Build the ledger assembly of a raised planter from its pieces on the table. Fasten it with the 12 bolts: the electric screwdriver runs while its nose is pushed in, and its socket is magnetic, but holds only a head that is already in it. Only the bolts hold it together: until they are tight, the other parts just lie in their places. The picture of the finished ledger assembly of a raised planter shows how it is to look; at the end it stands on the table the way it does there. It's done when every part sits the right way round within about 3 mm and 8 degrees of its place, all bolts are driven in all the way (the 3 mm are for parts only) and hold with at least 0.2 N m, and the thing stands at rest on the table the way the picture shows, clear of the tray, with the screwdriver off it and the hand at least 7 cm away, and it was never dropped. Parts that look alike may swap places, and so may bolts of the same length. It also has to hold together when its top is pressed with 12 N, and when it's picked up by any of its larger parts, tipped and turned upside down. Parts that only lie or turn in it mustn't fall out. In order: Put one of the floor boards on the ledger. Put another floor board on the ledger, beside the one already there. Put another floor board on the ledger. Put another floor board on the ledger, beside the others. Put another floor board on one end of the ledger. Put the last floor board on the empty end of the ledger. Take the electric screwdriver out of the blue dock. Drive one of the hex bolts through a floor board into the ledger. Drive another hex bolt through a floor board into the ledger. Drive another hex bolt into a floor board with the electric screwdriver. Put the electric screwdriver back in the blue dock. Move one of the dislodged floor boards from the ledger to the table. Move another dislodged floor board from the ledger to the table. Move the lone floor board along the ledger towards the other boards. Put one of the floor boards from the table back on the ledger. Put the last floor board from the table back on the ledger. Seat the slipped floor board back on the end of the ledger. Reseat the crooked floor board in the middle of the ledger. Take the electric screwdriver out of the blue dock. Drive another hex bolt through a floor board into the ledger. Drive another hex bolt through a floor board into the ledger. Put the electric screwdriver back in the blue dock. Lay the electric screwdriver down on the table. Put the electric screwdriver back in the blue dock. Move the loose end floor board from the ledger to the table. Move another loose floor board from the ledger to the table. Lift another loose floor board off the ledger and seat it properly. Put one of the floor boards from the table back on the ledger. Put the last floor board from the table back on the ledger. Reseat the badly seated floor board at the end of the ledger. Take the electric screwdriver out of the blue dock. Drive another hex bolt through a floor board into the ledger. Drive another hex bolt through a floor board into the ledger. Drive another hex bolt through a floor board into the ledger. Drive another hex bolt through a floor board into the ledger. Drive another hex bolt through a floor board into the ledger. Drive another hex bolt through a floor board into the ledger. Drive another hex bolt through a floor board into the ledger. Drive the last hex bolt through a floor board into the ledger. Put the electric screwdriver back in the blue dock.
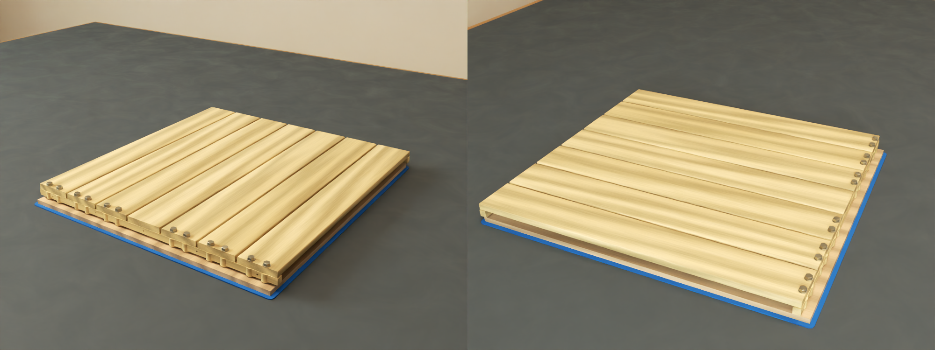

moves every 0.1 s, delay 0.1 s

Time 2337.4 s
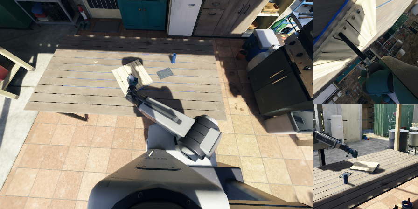C569 R464690387554506584417520552000t535565601i518532575m505529574r492526568l480527569e477666318

R502500501
R501500500500501500500
hold
hold
hold
hold
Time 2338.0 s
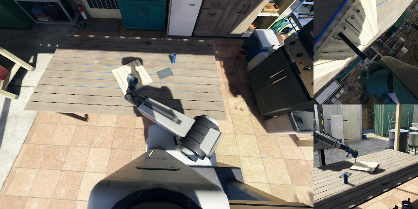C569 R464690387556506583418520554000t535565602i518532575m505529574r492526568l480527569e476666318

hold
hold
hold
Rr499503485
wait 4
R502500501
hold
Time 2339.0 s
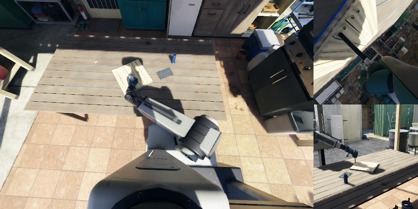C569 R464690387556506583418520554000t535565602i518532575m505529574r491526568l480527569e476666318

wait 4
Rr500502486
R501500502
R501500502500501500500l503500482
R501500501500502500500
R502500500500504500500
